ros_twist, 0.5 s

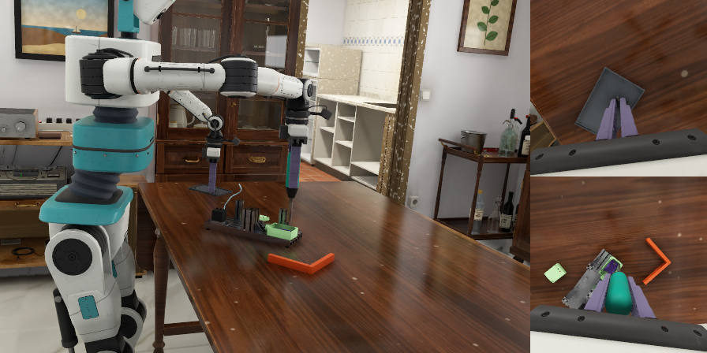R 534 -35 953, 1 0 -100, 0 -100 0, 37. L 307 558 775, 0 0 -100, -2 -100 0, 8. Base. Camera 319 -1540 1292, 9 97 -21, 99 -8 7

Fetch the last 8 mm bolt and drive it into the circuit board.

right_twist: {linear: {x: 0.000, y: 0.000, z: 0.000}, angular: {x: 0.00, y: 0.00, z: 0.00}}
right_gripper: {position: 0.000}
left_twist: {linear: {x: 0.000, y: 0.000, z: -0.001}, angular: {x: 0.00, y: 0.00, z: 0.00}}
left_gripper: {position: 0.000}
cmd_vel: {linear: {x: 0.000, y: 0.000}, angular: {z: 0.000}}
